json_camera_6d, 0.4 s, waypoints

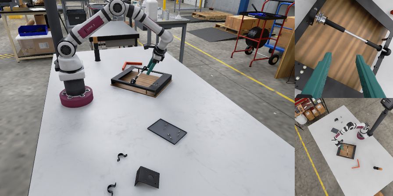R 7 -170 1177, -38 57 72, 4 -77 63, 45. Camera 575, 1 -86 -52
{"arm": {"position": [0.007, -0.170, 1.177], "rotation": [-0.922, -0.274, -0.273, 0.042, -0.772, 0.635], "gripper": 0.045}}

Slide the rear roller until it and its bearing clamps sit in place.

{"arm": {"position": [-0.011, -0.193, 1.195], "rotation": [-0.859, 0.102, -0.502, -0.432, -0.669, 0.605], "gripper": 0.045}}
